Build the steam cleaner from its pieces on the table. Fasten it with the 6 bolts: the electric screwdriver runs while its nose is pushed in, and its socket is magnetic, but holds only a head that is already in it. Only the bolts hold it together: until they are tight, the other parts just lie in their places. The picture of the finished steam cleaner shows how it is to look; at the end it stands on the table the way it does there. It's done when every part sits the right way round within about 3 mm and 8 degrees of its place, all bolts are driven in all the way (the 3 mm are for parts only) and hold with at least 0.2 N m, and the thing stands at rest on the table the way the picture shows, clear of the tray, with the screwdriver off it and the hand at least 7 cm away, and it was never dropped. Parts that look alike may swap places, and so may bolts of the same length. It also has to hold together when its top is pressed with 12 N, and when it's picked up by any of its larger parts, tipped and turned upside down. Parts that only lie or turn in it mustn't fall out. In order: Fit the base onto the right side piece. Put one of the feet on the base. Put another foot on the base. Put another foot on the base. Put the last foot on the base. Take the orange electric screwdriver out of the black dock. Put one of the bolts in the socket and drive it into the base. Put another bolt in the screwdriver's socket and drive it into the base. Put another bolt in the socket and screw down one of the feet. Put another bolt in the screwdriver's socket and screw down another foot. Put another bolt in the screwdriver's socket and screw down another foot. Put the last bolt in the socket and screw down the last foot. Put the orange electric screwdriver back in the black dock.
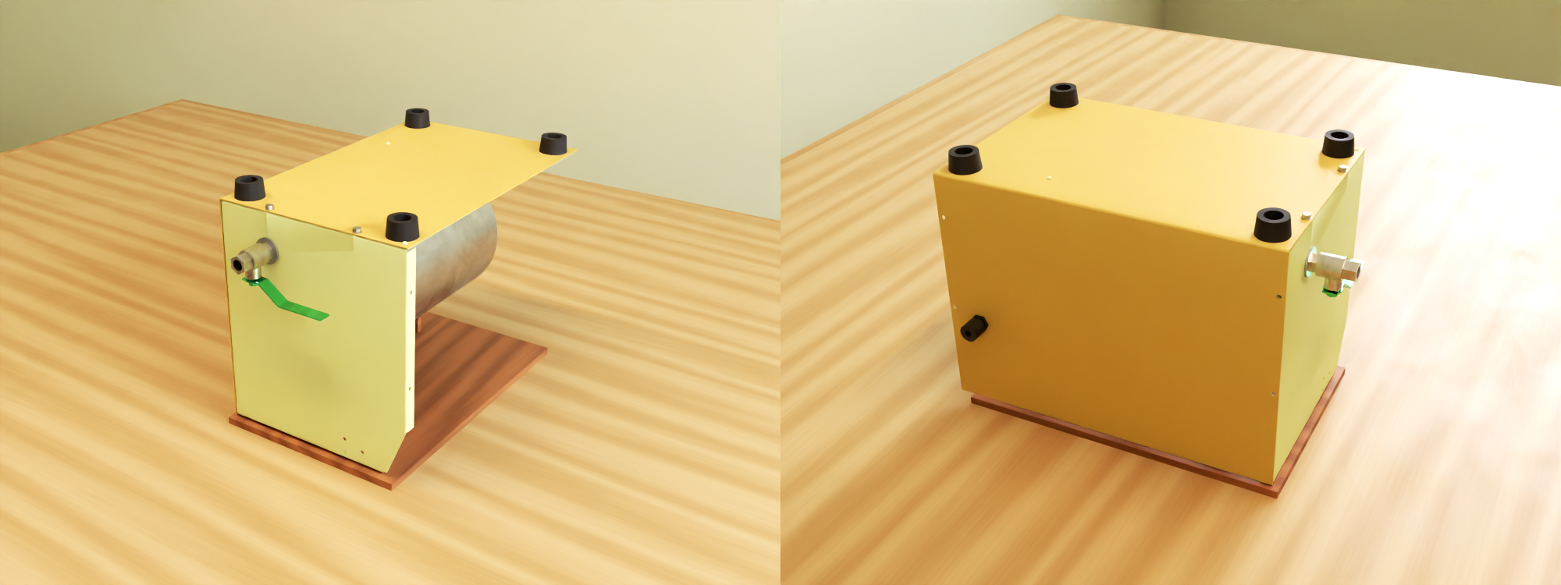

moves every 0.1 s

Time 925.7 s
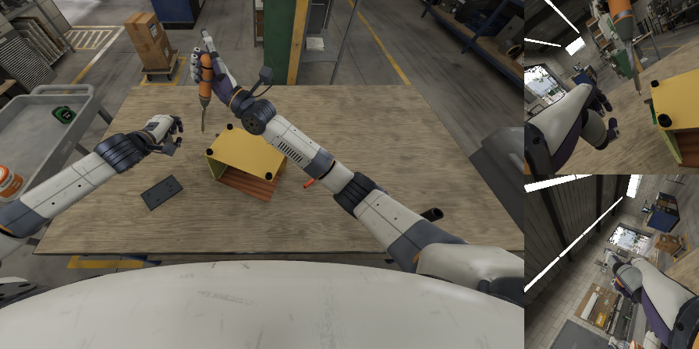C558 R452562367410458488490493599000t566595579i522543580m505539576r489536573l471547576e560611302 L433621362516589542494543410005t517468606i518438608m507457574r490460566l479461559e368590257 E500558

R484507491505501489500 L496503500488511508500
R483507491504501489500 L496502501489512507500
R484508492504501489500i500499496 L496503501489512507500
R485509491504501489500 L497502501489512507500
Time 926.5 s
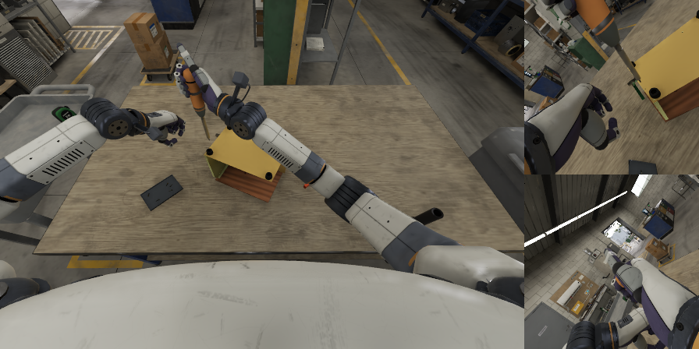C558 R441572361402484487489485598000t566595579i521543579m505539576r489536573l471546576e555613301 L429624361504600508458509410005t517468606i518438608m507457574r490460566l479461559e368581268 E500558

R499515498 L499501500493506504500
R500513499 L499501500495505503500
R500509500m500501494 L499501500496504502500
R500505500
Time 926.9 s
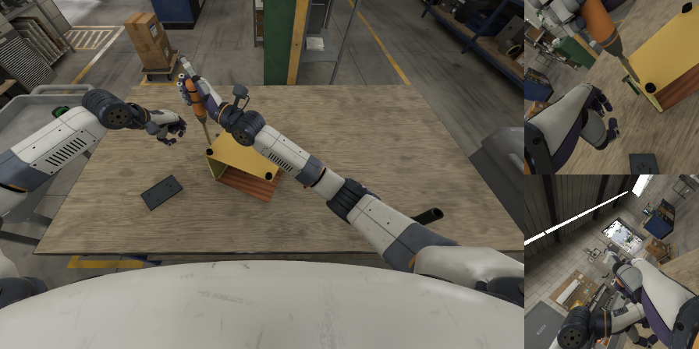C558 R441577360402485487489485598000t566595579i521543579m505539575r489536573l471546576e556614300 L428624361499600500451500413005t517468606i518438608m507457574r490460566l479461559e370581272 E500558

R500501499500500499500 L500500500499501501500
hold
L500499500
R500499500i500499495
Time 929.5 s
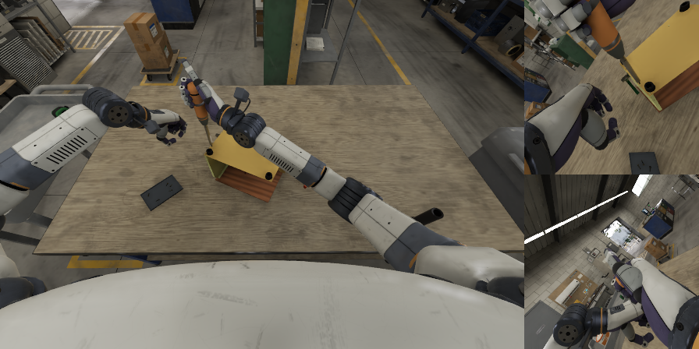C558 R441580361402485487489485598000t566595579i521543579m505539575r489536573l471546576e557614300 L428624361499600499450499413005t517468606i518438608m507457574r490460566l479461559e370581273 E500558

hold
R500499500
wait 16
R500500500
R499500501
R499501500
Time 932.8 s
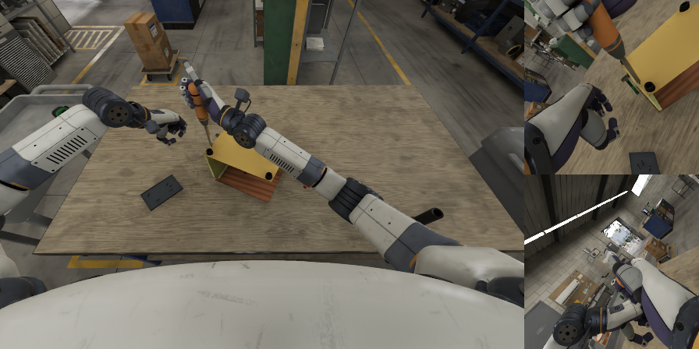C558 R441580361402485487489485598000t566595579i521543579m505539575r489536572l471546576e557614300 L428624361499600499450499413005t517468606i518438608m507457574r490460566l479461559e370581273 E500558

R498500500
R497501501
R497500501r500501495
hold
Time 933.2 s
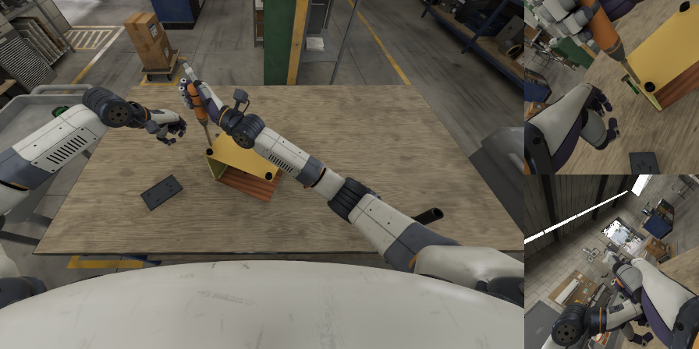C558 R440581361402485487489485598000t566595579i521543579m505538575r489535572l471546576e556614300 L428624361499600499450499413005t517468606i518438608m507457574r490460566l479461559e370581273 E500558

R499499499l500499498
R501500499
R503501499r499501495
Rm500501494
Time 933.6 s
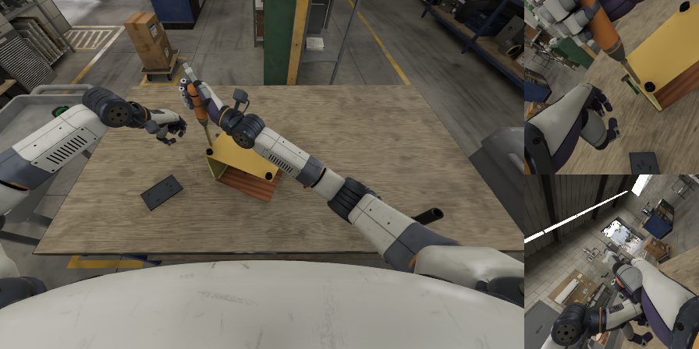C558 R441581361402485487489485598000t566595579i521543579m505538575r489535572l471546576e557614300 L428624361499600499450499413005t517468606i518438608m507457574r490460566l479461559e370581273 E500558

R503500500
R501500500
R499500500
hold
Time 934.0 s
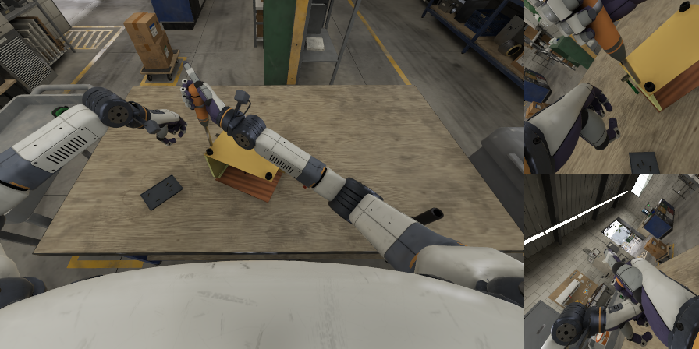C558 R441581361402485487489485598000t566595579i521543579m505538575r488535572l471546576e557614300 L428624361499600499450499413005t517468606i518438608m507457574r490460566l479461559e370581273 E500558

hold
hold
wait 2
Re496505495
R500501499
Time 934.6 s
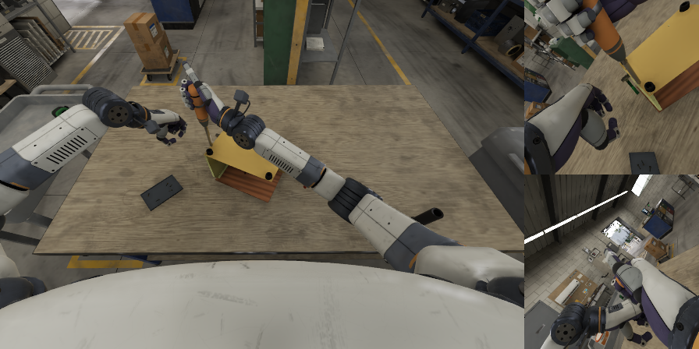C558 R441581361402485487489485598000t566595579i521543579m505538575r488535572l471546576e556614300 L428624361499600499450499413005t517468606i518438608m507457574r490460566l479461559e370581273 E500558

R500503499
R500505500
R500507500
R500507501r500501494
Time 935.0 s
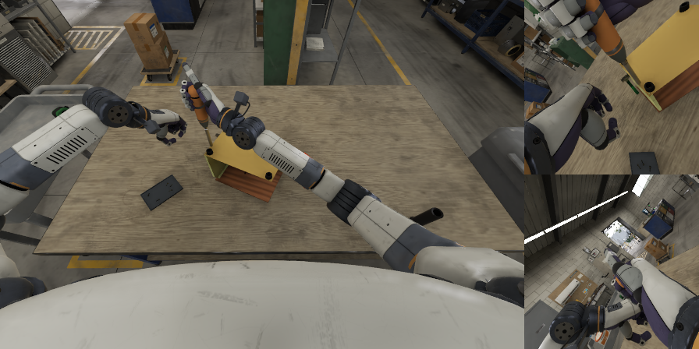C558 R441582361402485487489484598000t566595579i521543579m505538575r488535572l471546576e556615300 L428624361499600499450499413005t517468606i518438608m507457574r490460566l479461559e370581273 E500558

R500506501
hold
R501506501
R501506501
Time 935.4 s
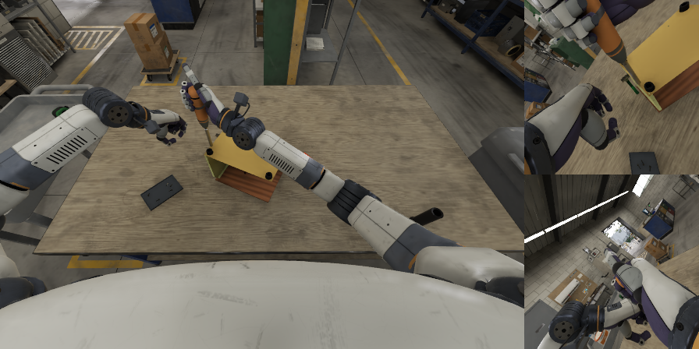C558 R441582361402485487489484598000t567595579i521543579m505538575r489535572l471546576e556614300 L428624361499600499450499413005t517468606i518438608m507457574r490460566l479461559e370581273 E500558

hold
R500506502
R500506502499500501500
hold
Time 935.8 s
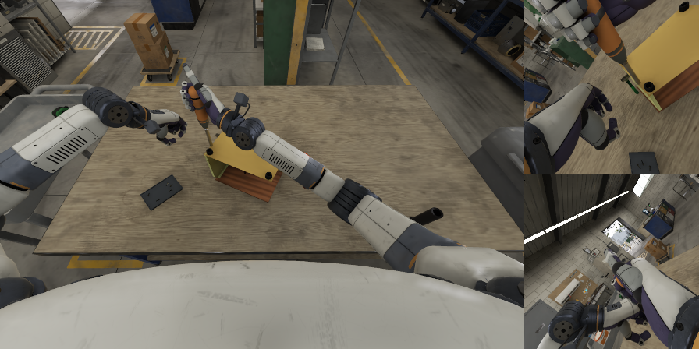C558 R441582361402485487489484598000t567595579i521543579m505538575r489535572l471545576e557614300 L428624361499600499450499413005t517468606i518438608m507457574r490460566l479461559e370581273 E500558

hold
R500507501m500501494
hold
R500506501
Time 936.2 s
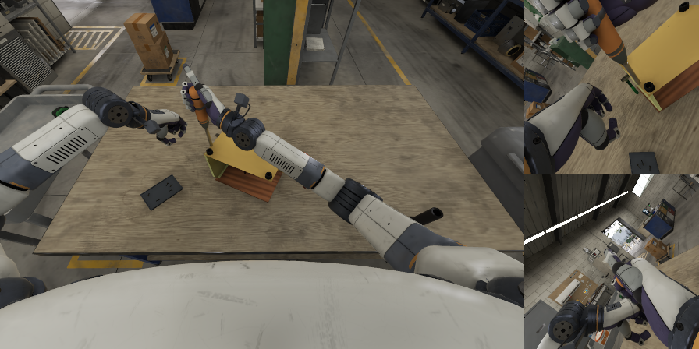C558 R441583361402485487489484598000t567595579i521543579m505538575r489535572l471545576e557614300 L428624361499600499450499413005t517468606i518438608m507457574r490460566l479461559e370581273 E500558

hold
R500506501
hold
R500507501
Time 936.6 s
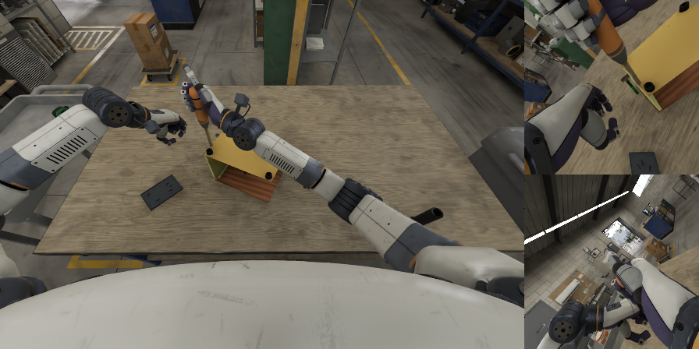C558 R441583361402485487489484598000t567595579i521542579m505538575r489535572l471545576e557614300 L428624361499600499450499413005t517468606i518438608m507457574r490460566l479461559e370581273 E500558

hold
hold
hold
hold
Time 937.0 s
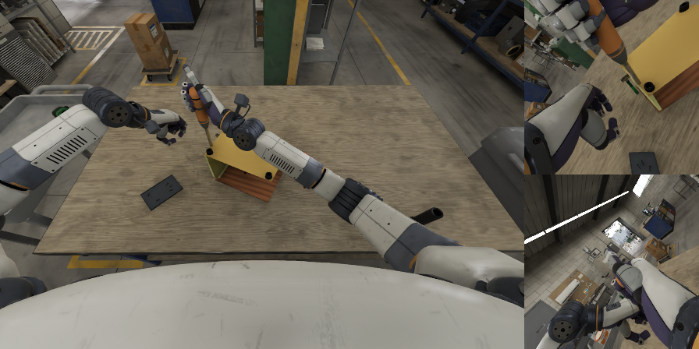C558 R441583361402485487489484598000t567595579i521542579m505538575r489535572l471545576e557614300 L428624361499600499450499413005t517468606i518438608m507457574r490460566l479461559e370581273 E500558

hold
R500507501
hold
hold
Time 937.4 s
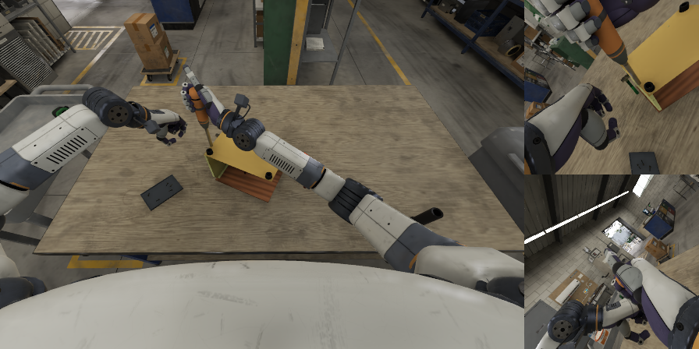C558 R441583361402485487489484598000t567595579i521542579m505538575r489535572l471545576e557614300 L428624361499600499450499413005t517468606i518438608m507457574r490460566l479461559e370581273 E500558

hold
hold
hold
hold
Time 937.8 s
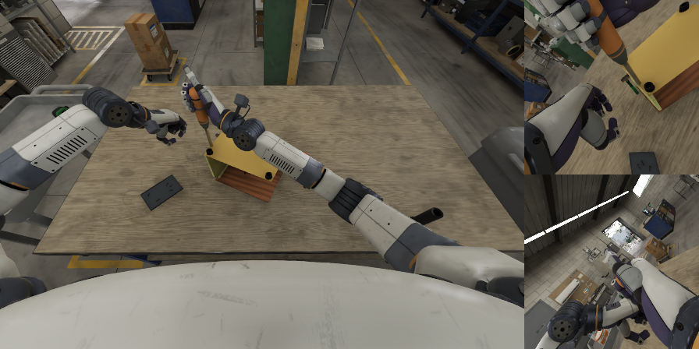C558 R441583361402485487489484598000t567595579i521542579m505538575r489535572l471545576e557614300 L428624361499600499450499413005t517468606i518438608m507457574r490460566l479461559e370581273 E500558

hold
R500507501
hold
hold
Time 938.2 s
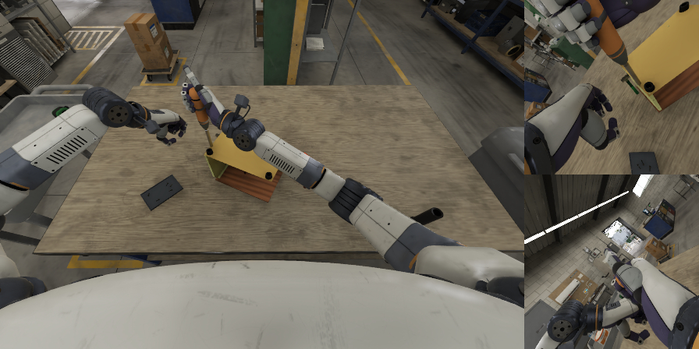C558 R441583361402485487489484598000t567595579i521542579m505538575r489535572l471545576e557614300 L428624361499600499450499413005t517468606i518438608m507457574r490460566l479461559e370581273 E500558

hold
hold
hold
hold
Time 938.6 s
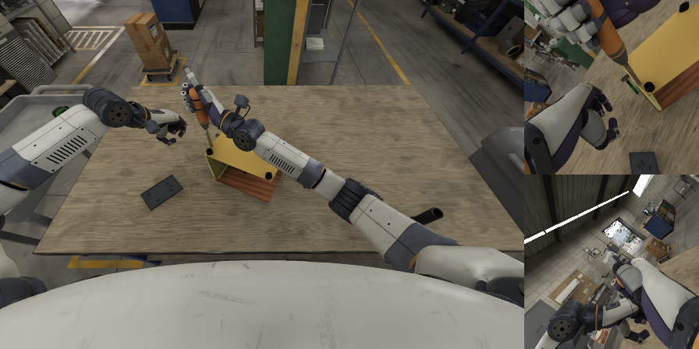C558 R441583361402485487489484598000t567595579i521542579m505538575r489535572l471545576e557614300 L428624361499600499450499413005t517468606i518438608m507457574r490460566l479461559e370581273 E500558

R500507501
hold
hold
Ri500499495m500501494l500499498
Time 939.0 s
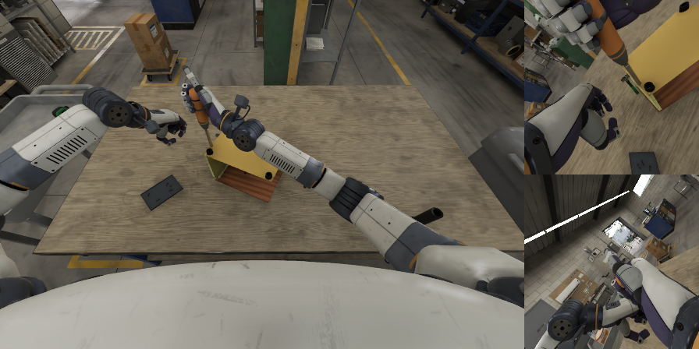C558 R441584361402485486489484598000t567595579i521542579m505538574r489534571l471545576e557613301 L428624361499600499450499413005t517468606i518438608m507457574r490460566l479461559e370581273 E500558

Rm500501493r500501494
hold
hold
hold
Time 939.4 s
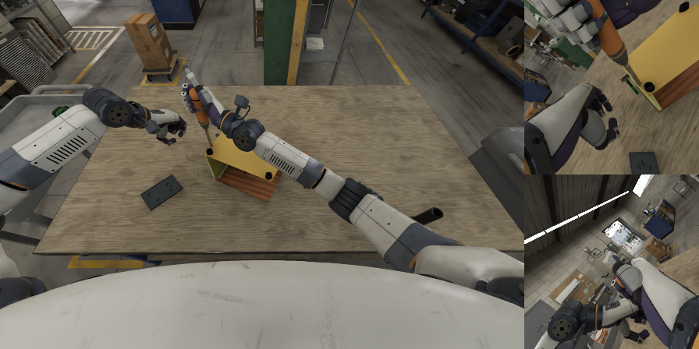C558 R441584361402485487489484598000t567595579i521542578m505537574r489534571l471545576e557614301 L428624361499600499450499413005t517468606i518438608m507457574r490460566l479461559e370581273 E500558

hold
hold
hold
hold
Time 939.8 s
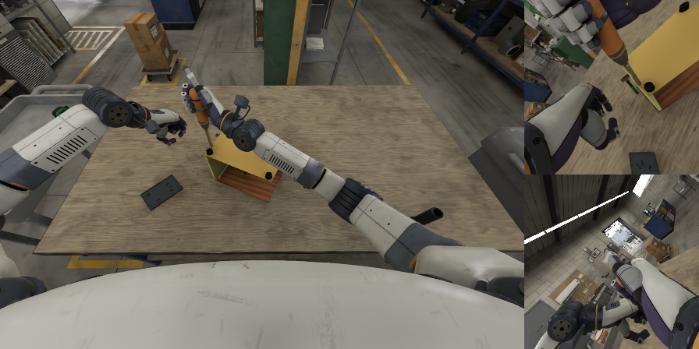C558 R441584361402485487489484598000t567595579i521542578m505537574r489534571l471545576e557614300 L428624361499600499450499413005t517468606i518438608m507457574r490460566l479461559e370581273 E500558

hold
hold
hold
hold
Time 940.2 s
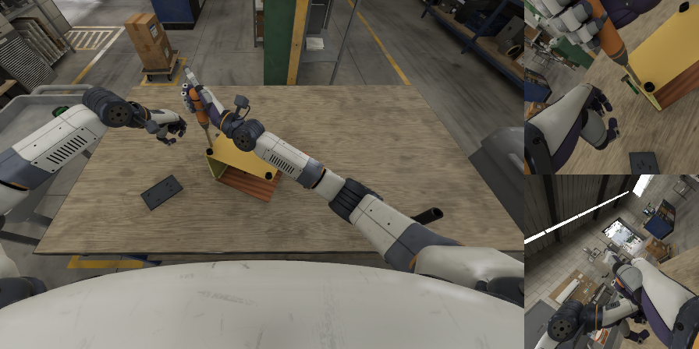C558 R441584361402485487489484598000t567595579i521542578m505537574r489534571l471545576e557614300 L428624361499600499450499413005t517468606i518438608m507457574r490460566l479461559e370581273 E500558

hold
hold
hold
hold
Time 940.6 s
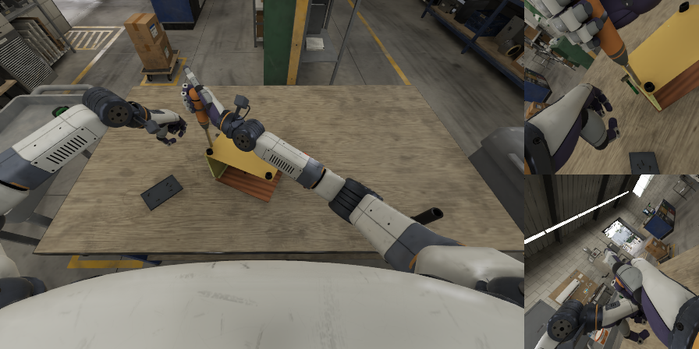C558 R441584361402485487489484598000t567595579i521542578m505537574r489534571l471545576e557614300 L428624361499600499450499413005t517468606i518438608m507457574r490460566l479461559e370581273 E500558

hold
hold
hold
hold
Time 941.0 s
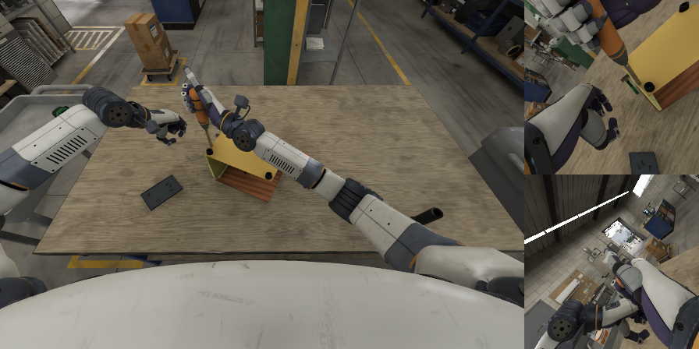C558 R441584361402485487489484598000t567595579i521542578m505537574r489534571l471545576e557614300 L428624361499600499450499413005t517468606i518438608m507457574r490460566l479461559e370581273 E500558

hold
hold
hold
hold
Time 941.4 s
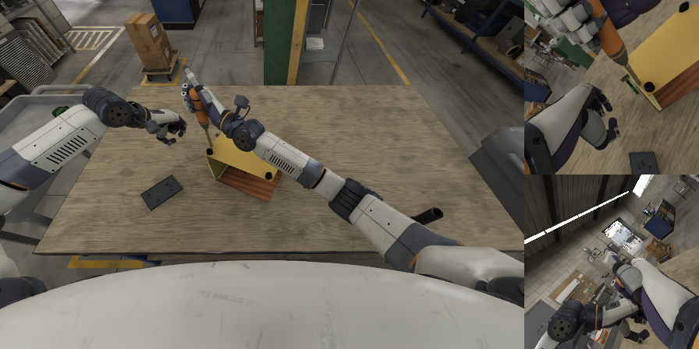C558 R441584361402485487489484598000t567595579i521542578m505537574r489534571l471545576e557614300 L428624361499600499450499413005t517468606i518438608m507457574r490460566l479461559e370581273 E500558

hold
hold
hold
hold
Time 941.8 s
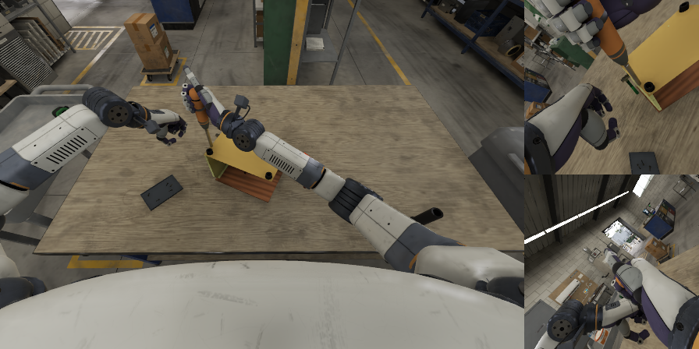C558 R441584361402485487489484598000t567595579i521542578m505537574r489534571l471545576e557614300 L428624361499600499450499413005t517468606i518438608m507457574r490460566l479461559e370581273 E500558

hold
hold
hold
hold
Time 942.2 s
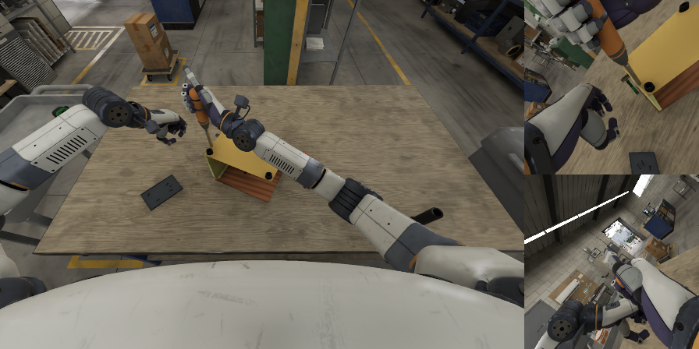C558 R441584361402485487489484598000t567595579i521542578m505537574r489534571l471545576e557614300 L428624361499600499450499413005t517468606i518438608m507457574r490460566l479461559e370581273 E500558

hold
hold
hold
hold
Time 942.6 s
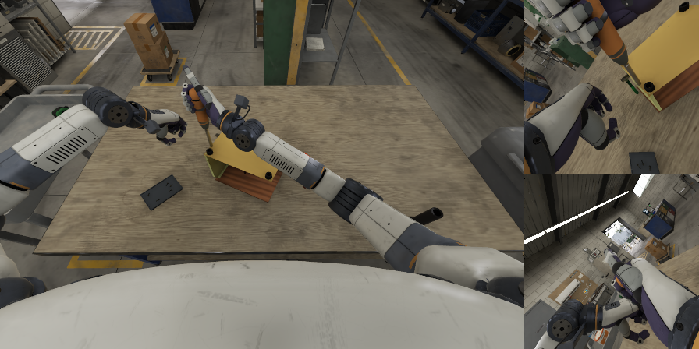C558 R441584361402485487489484598000t567595579i521542578m505537574r489534571l471545576e557614300 L428624361499600499450499413005t517468606i518438608m507457574r490460566l479461559e370581273 E500558

hold
hold
hold
hold
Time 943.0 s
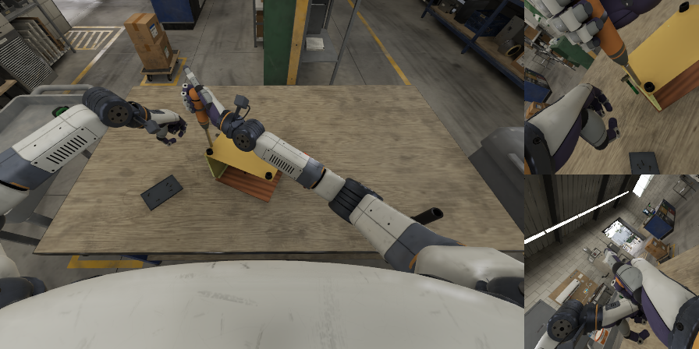C558 R441584361402485487489484598000t567595579i521542578m505537574r489534571l471545576e557614300 L428624361499600499450499413005t517468606i518438608m507457574r490460566l479461559e370581273 E500558

R501502502 L498504499
R501492502 L493510497500499500500
R501481500498500501500e486510489 L488519494500497500500t500499500i500502500
R501470497498500504500 L483527491501496500500t500496499i500504499m500500498r500500498l500499498
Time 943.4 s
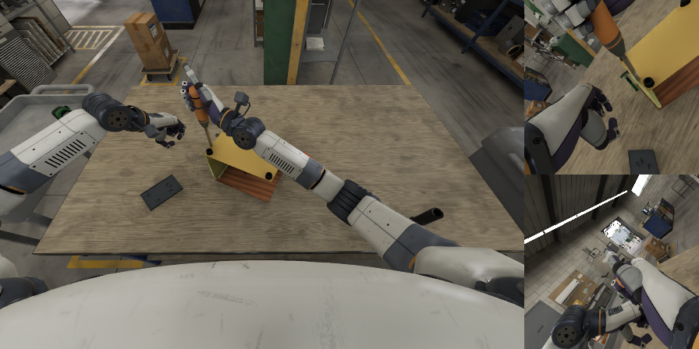C558 R441581361402484487489486598000t567595579i521541578m505537574r489534571l471545576e555615298 L426628359499600499452499412005t517468606i518439608m507457574r490460566l479461559e369581270 E500558

R502466492497499507500 L480533487501495500500t500499500i500501500m499500500r499500500l500499500
R504475489495499511500 L477536486501495499500i500499500m500500501l500500501
R504486488494499514500 L478537488501495499500m500500501r500500501
R505494489493498515500 L478539489501495500500
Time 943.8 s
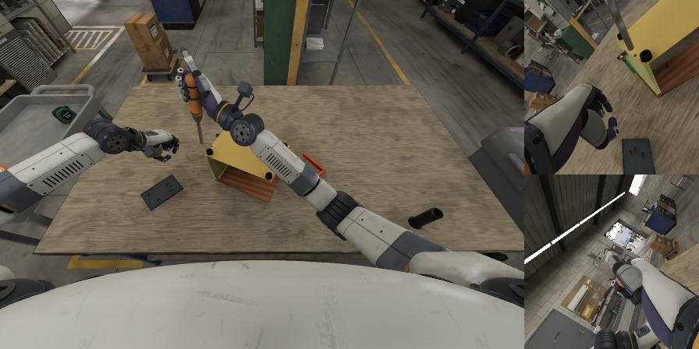C558 R442570358406470487490490599000t567595579i521541578m505537574r489534571l471545575e550620293 L418641355500600501458501409003t517466606i518439608m506457574r490460566l479461560e366581263 E500558

R504498488494498516500 L478541489501495500500
R504503487493498515500 L477539488501495500500
R504507486494498515500 L477538488501494500500
R504510487494498515500 L478537488501494500500
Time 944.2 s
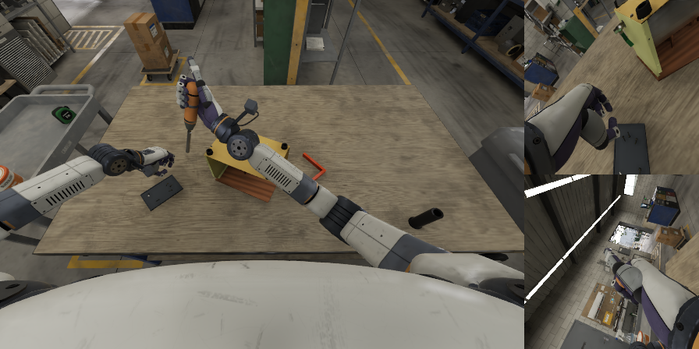C558 R444570352415449489488497599000t567595579i521541578m505537574r489534571l471544575e553621292 L409657350499600502464501407004t517467606i518439608m506457574r490460566l479461560e365583257 E500558

R504513488494498514500 L480535488501495500500
R503515489494498513500 L482531489501496500500
R503515490495498512500 L485525490501497500500
R502514491496498510500 L487521492501497500500
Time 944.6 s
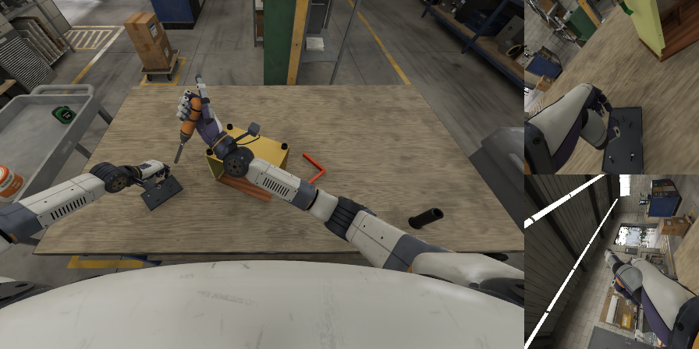C558 R446575348426433492486503599000t567595579i521541578m505537574r489534571l471544575e555622291 L401670346500600503470503405004t517467606i518439608m506457574r490460566l479461560e366585254 E500558

R502513492497498508500 L489518493500497500500
R502510494498499506500 L492514495500498500500
R502507496498500504500 L494510497
R500503498499500502500 L498505498500499500500
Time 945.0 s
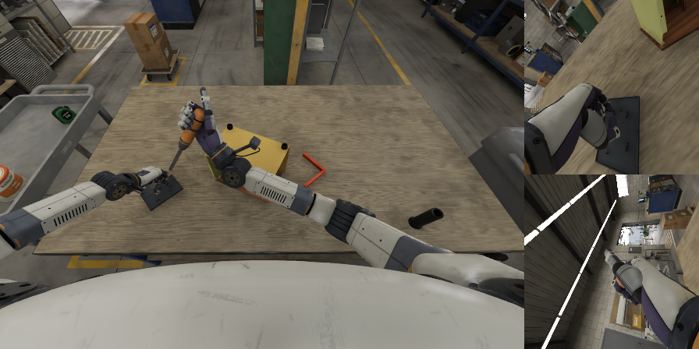C558 R448579346433427493484505599000t567595579i521541578m505537574r489534571l471544575e555623290 L398676344500600503473503404004t517467606i518439608m506457574r490460566l479461560e366587253 E500558

L499501499
Rl500499498
hold
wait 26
L501501500
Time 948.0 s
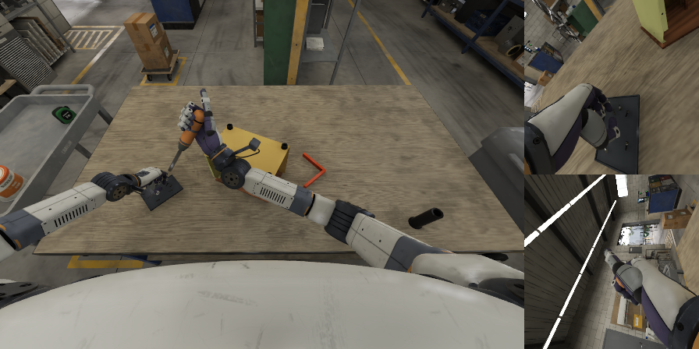C558 R447580346433426493484505599000t567595579i521541578m505537574r489534571l471544575e554623290 L397676344500600503473503404004t517467606i518439608m506457574r490460566l479461560e366587253 E500558

L506506499
L511512498
L512516497
L510516498
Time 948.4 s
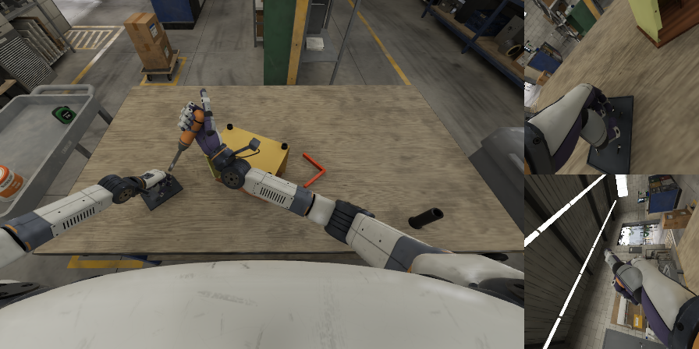C558 R447580346433426493484505599000t567595579i521541578m505537574r489534571l471544575e554623290 L401680343500600503473503404004t517467606i518439608m506457574r490460566l479461560e368591253 E500558

L505514499
L503511500
L500506500
Rl500499497
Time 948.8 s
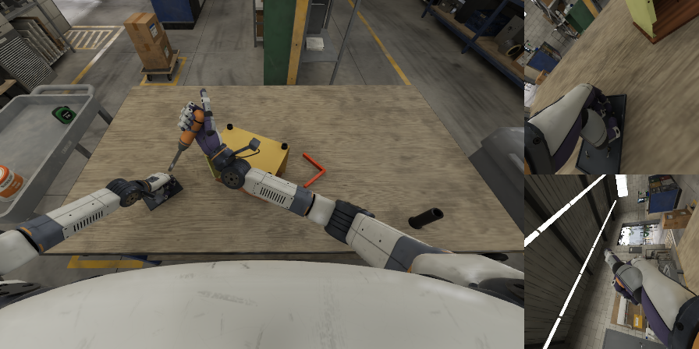C558 R447580346433426493484505599000t567595579i521541578m505537574r489534571l471544575e554623290 L402685343500600503473503404004t517467606i518439608m506457574r490460566l479461560e370594253 E500558

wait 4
L500500500
L500501500
L500502500
L500503500
R500499500
Lt500497499i500503499m500500499r500500499l500500499
